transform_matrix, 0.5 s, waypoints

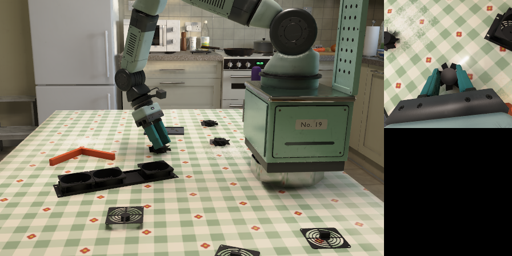R 337 -205 35, -43 25 -87, 51 86 0, 40. Camera 362 1009 400, -10 -96 -25, -100 10 1
matrix: -0.746 0.510 -0.428 0.337 0.443 0.860 0.253 -0.205 0.497 0.000 -0.868 0.035; gripper: 0.040

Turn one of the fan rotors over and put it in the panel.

matrix: -0.723 0.560 -0.404 0.338 0.491 0.829 0.269 -0.194 0.485 -0.004 -0.874 0.053; gripper: 0.035
